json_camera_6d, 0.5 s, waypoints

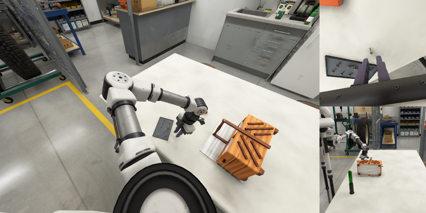R 100 155 700, -36 69 63, 30 72 -63, 18. Base. Head 5 49. Camera 664, 0 -65 -76
{"arm": {"position": [0.100, 0.155, 0.700], "rotation": [0.884, 0.040, 0.465, 0.297, 0.721, -0.626], "gripper": 0.018}, "base": [0.000, 0.000, 0.000], "head": [0.094, 0.857]}

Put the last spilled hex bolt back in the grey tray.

{"arm": {"position": [0.100, 0.167, 0.714], "rotation": [0.884, 0.039, 0.466, 0.297, 0.721, -0.626], "gripper": 0.014}, "base": [0.000, 0.000, 0.000], "head": [0.095, 0.857]}
